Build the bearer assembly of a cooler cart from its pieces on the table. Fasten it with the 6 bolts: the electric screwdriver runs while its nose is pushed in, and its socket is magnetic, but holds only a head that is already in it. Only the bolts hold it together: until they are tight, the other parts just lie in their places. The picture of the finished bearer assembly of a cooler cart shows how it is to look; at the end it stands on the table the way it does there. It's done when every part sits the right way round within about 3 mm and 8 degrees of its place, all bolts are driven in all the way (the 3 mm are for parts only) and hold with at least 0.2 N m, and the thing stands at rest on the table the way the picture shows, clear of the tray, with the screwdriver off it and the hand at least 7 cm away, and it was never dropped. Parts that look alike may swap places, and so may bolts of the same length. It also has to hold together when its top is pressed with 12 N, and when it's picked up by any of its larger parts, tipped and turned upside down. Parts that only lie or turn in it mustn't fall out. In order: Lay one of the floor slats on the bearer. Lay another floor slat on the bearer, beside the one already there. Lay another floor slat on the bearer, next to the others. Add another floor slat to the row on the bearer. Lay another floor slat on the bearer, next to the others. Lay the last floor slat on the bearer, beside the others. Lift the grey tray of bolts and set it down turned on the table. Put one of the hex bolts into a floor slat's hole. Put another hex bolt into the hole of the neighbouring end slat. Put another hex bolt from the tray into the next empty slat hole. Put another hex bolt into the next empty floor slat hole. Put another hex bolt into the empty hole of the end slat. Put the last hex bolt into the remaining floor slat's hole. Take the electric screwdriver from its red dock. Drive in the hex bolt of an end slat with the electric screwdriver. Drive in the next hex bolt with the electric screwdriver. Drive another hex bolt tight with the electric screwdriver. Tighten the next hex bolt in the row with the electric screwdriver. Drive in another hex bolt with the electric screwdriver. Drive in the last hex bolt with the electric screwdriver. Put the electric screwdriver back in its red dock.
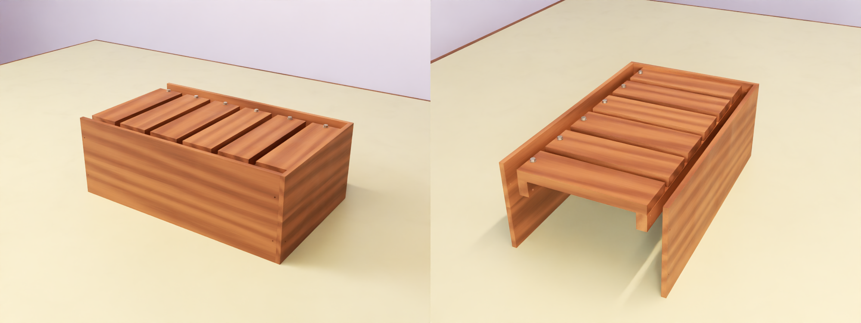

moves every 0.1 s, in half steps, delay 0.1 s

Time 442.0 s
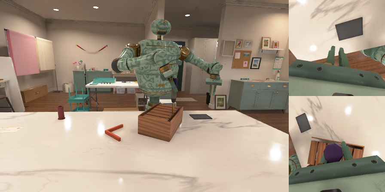C513 R550540455547588496493499400030e460506488 L637559526499600499408499538013e661513593

hold
hold
hold
hold
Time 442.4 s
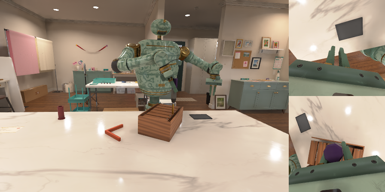C513 R550541455547588496493499400030e460506488 L637559526499600499408499538013e661513593

hold
hold
hold
hold
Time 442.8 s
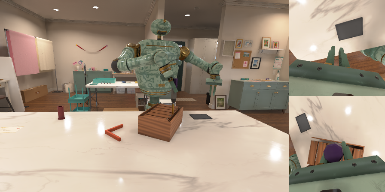C513 R550541455547588496493499400030e460506488 L637559526499600499408499538013e661513593

hold
hold
hold
hold
